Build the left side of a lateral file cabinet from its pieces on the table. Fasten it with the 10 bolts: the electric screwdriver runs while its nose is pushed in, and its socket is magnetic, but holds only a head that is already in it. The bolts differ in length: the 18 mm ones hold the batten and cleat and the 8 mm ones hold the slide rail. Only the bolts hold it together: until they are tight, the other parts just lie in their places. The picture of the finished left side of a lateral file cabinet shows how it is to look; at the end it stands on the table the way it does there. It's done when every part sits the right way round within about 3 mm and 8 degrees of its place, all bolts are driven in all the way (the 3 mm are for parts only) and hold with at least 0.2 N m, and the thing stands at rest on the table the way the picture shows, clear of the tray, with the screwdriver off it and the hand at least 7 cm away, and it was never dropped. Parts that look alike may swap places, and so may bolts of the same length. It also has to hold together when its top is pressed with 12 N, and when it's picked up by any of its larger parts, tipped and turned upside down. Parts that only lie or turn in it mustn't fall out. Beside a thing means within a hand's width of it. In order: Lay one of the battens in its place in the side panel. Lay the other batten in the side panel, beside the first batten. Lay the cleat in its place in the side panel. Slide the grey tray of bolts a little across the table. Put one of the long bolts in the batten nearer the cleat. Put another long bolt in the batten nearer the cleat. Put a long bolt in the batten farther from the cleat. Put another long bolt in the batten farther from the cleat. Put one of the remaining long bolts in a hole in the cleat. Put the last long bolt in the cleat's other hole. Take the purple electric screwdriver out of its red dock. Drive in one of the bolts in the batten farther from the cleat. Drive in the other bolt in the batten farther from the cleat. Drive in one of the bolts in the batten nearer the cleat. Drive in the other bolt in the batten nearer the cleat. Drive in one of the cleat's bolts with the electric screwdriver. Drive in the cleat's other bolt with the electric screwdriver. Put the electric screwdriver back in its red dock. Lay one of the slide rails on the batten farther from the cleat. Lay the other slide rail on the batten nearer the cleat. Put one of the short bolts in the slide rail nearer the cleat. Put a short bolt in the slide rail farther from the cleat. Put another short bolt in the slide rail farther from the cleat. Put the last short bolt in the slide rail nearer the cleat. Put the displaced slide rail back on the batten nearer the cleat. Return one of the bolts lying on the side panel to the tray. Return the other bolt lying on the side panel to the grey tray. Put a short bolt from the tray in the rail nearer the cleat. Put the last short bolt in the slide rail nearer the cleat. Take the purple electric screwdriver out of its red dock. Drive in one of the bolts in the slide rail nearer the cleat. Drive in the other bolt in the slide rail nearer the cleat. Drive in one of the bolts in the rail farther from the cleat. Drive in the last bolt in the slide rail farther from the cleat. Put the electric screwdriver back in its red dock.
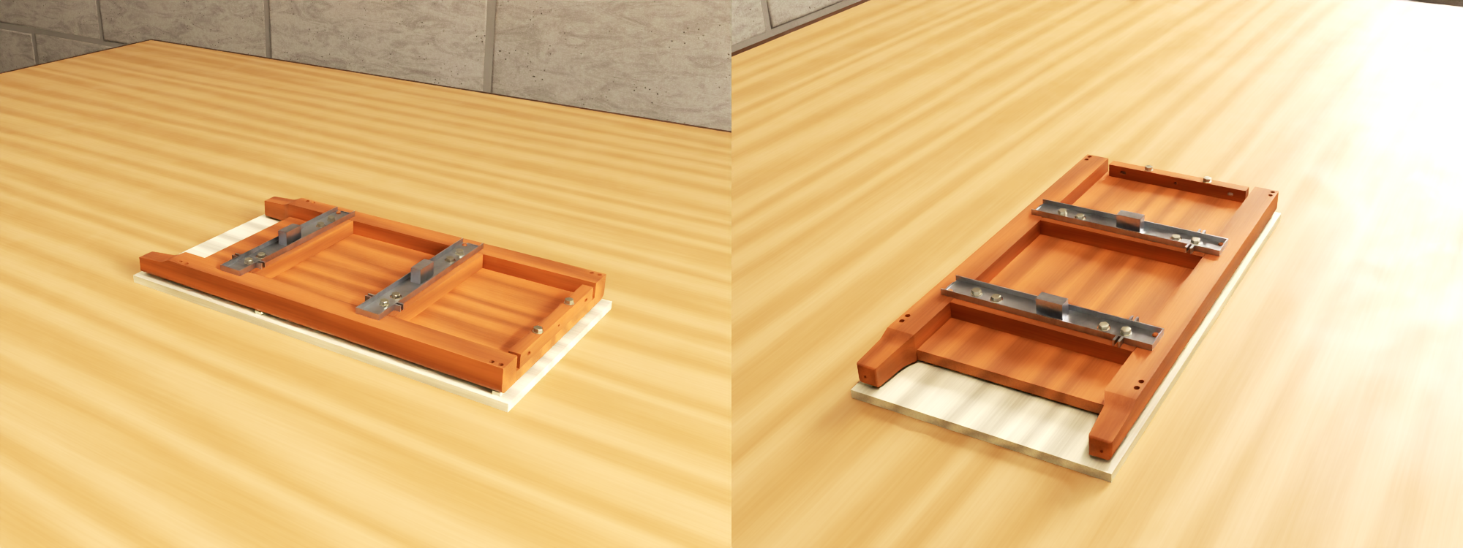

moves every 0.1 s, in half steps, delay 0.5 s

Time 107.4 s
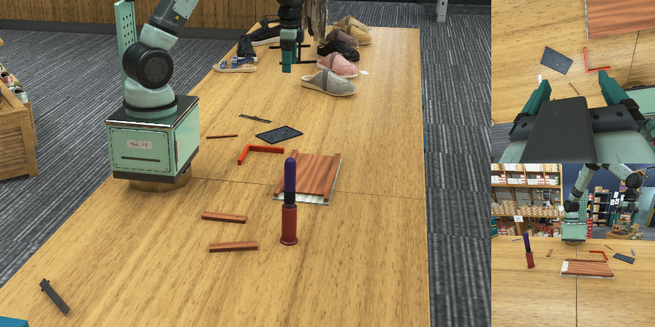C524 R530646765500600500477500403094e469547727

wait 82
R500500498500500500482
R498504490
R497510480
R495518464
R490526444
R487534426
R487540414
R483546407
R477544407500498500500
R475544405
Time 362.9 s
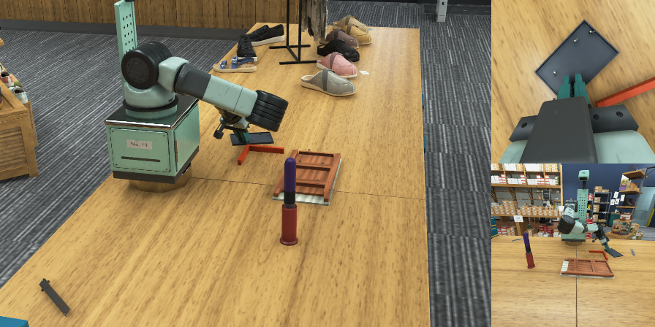C524 R492714776527583549587500451010e508649674

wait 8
R500500500500500500497
hold
hold
hold
hold
R500500500500500500497
hold
hold
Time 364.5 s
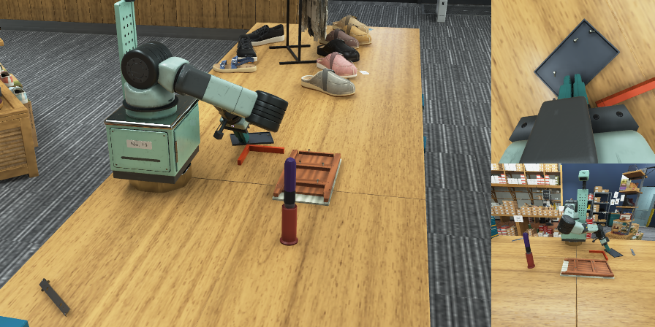C524 R492714776527583549587500451006e508649674

R500500500500500500507
R500498500
R500492500
R502486500
R516484507500510500500e511480518
R537486517500522500500e517472537
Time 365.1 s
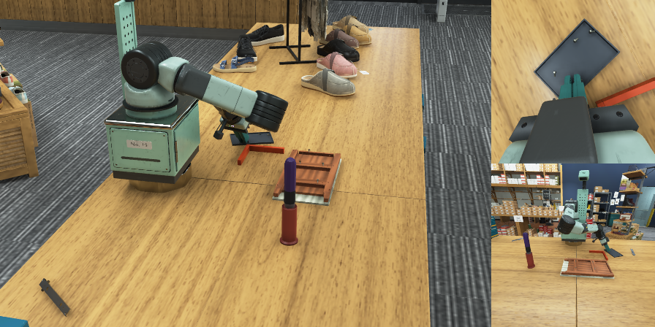C524 R492714776527583549587500451006e508649674

R551490526500530500500
R557496528500532500500e514492548
R555504526500532500500e514482552
R551508522500528498500
R533512515500520498500e505498532
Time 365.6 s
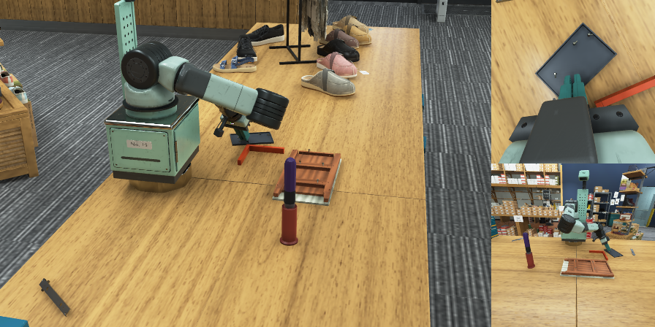C524 R494711777530583547585500447006e510645678

R512514506e505492518
R502512502e504486512
Re504484508
R500502500
hold
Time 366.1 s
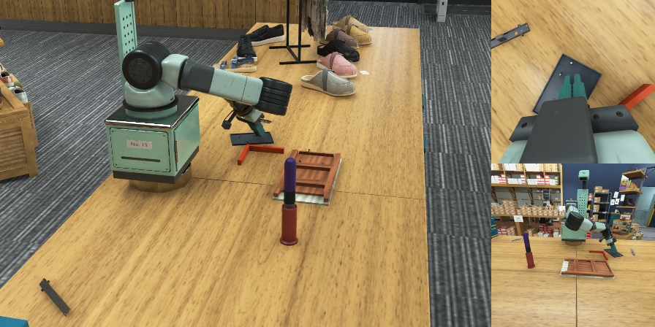C524 R509712784542583537567500426006e513643689

hold
hold
hold
hold
hold
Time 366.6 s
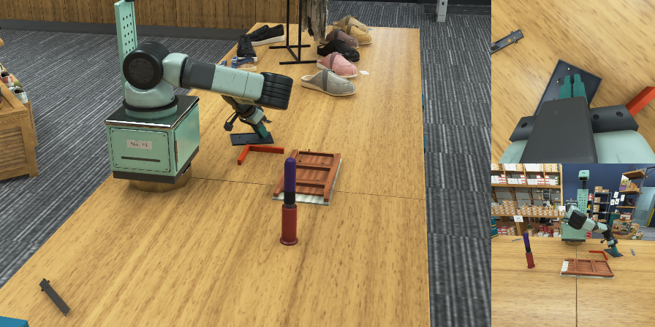C524 R509714785543583537565500424006e513641691

R500500500500500500514
R500500500500500500507
hold
hold
hold
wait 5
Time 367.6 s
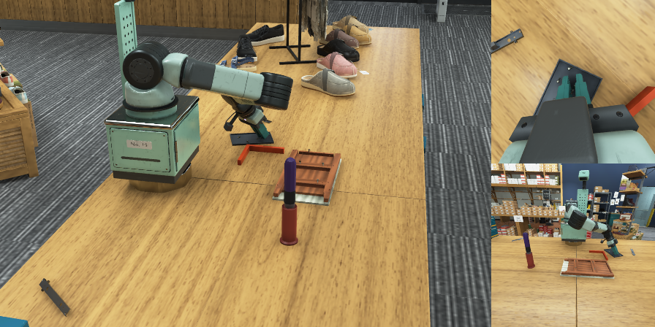C524 R509714785543583537565500424013e513641691

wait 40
R500492500
R500484500498498502500
R498480500494486506500
R496484500488472512500
R496490500481458517500
R496496498475448519503
R496500496471444517500e503424532
R496498498472442515500
R496498498474440511494e499460536
R500498496476436505500
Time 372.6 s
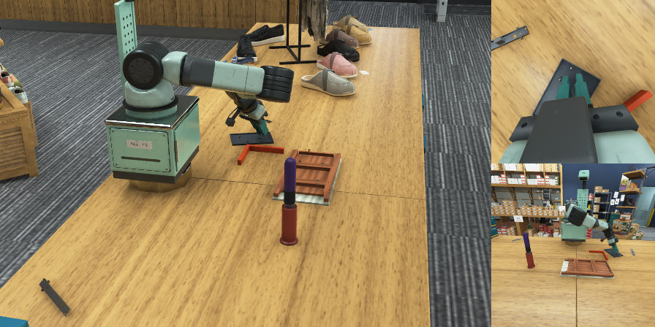C524 R509710784532588536576499435013e515629691

R500498496482434503500
R500498498486432500500e499500518
R502498500494432500500
R502498502500430500500
R502498500506432502500e502516490
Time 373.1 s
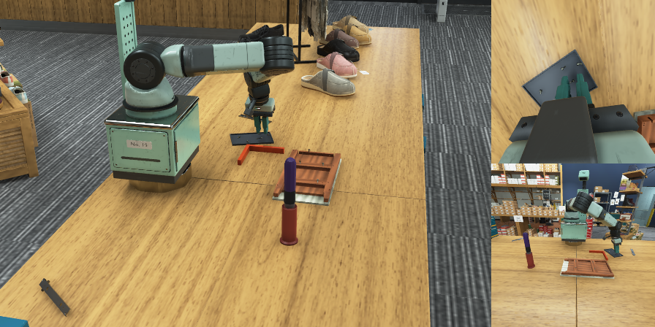C524 R508710784504598522599499484016e515614700

R498498502510432506500
R498496502512436512500e501538478
R498496502517438515500
R496496500517438521500
R494496500517438527500
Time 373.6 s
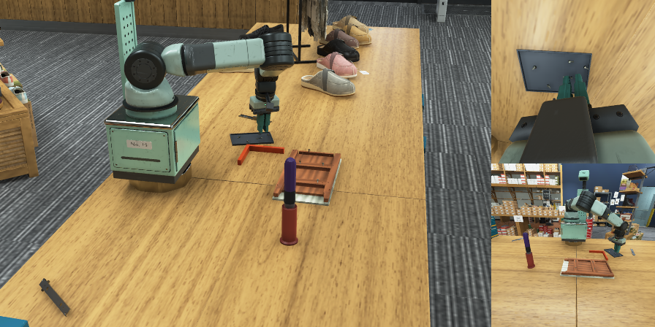C524 R508709784493599514589500546010e515616702

R492496498515442533500e494564514
R492494498513444536500
R494494496509448538500
R494494494505450540500
R494496494501456536500
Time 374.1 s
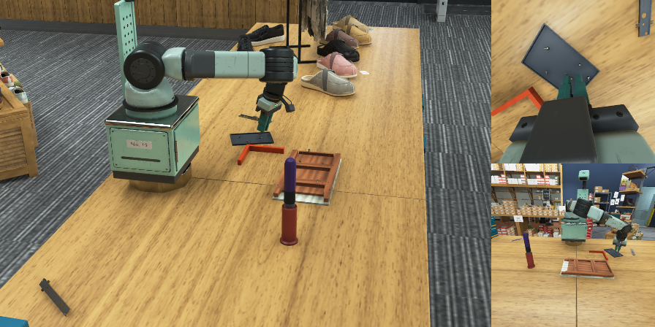C524 R507708784469594516547501588010e515628698

R496500496499464528500
R498508496499478516500
R500512498498490506500e493502532
R500512498
R500506500500498500500
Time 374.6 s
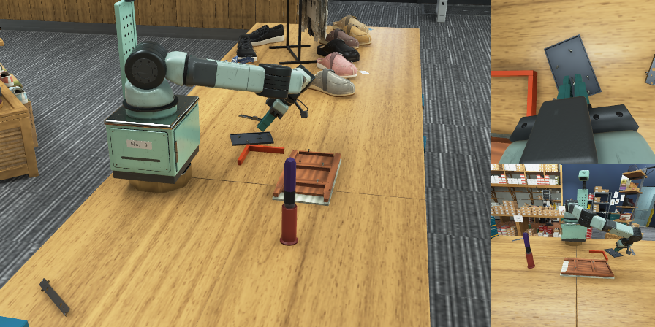C524 R506706783433575499499500600010e512641714

hold
hold
hold
hold
hold
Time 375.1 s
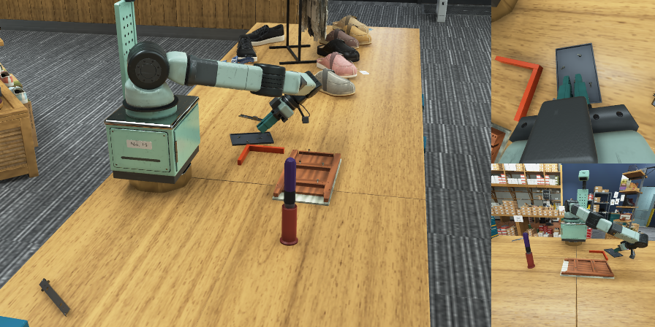C524 R505708782427567489485500599010e510642722

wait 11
R500504500
R498510500500502500500
R496518500
R496522500e498502506
R498518500
R500510500
R500508500e500496504
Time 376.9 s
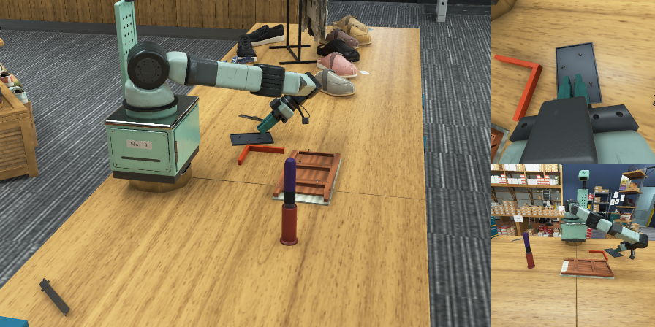C524 R505709782427567489485500599010e510643722

hold
hold
hold
hold
hold
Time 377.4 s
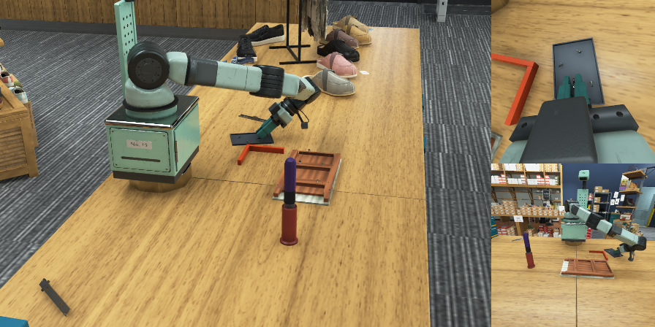C524 R504713782427567489485500599010e510643724

hold
hold
hold
R500502498
hold
R500500500500500500497
hold
R500500500500500500497
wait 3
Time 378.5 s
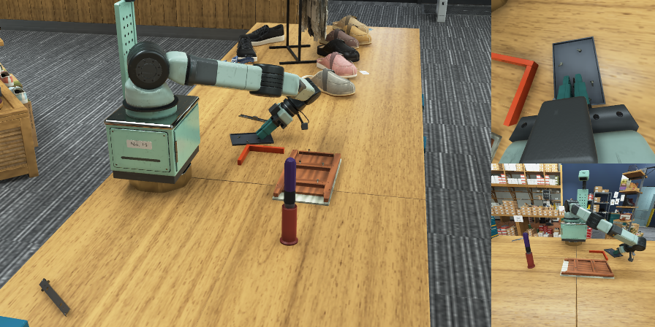C524 R505714782427567489485500599010e510643724

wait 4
R500494500
R500486500
R508478494500506494500
R521474481501516484500
R535476469501528472500
R547480458501540462500
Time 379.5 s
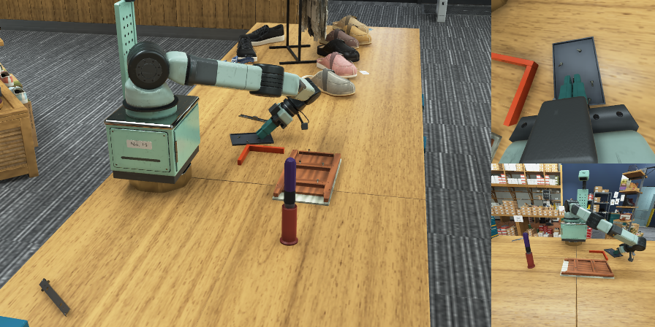C524 R505714782427567489485500599006e510643723

R552486452497544458500e512432388
R556490448492546456500
R556492452488546456500
R556490454486546456500
R556490454483548459500
